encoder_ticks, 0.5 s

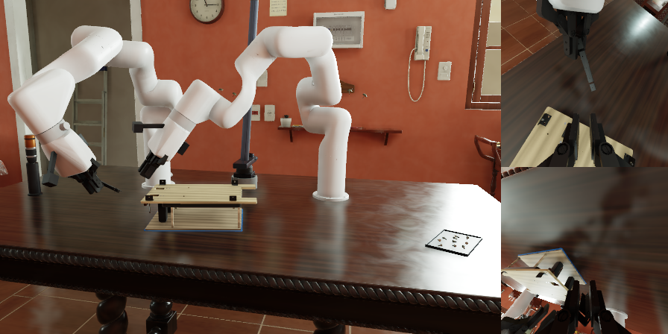R joints 5 34 -10 86 24 87 -5, 575 -269 135, -39 34 -86, -17 -94 -30, 13. L joints 34 21 18 117 28 9 -25, 469 -161 160, 23 -55 -80, -75 -62 21, 14. Camera 1505 369 386, -96 -22 -19, -22 97 1
2110,2438,1937,3023,2316,3036,1995,13,2431,2291,2254,3374,2372,2154,1764,14

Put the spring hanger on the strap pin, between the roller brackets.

2130,2185,2005,3322,2434,2872,1774,8,1915,2078,2637,3556,3008,2415,1023,14
